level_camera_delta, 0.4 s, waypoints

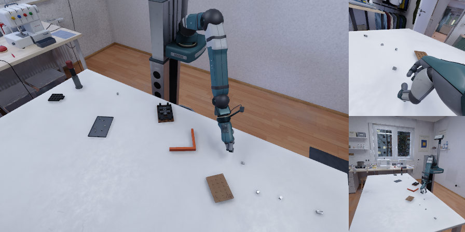R 299 743 527, 42 90 -11, -27 0 -96, 12, tips 17 28 106, 17 66 108, 7 44 74. Base. Camera 780, 1 71 70, 100 -2 0

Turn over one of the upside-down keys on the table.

R518524450500499500500t500500500i500500500m500500500
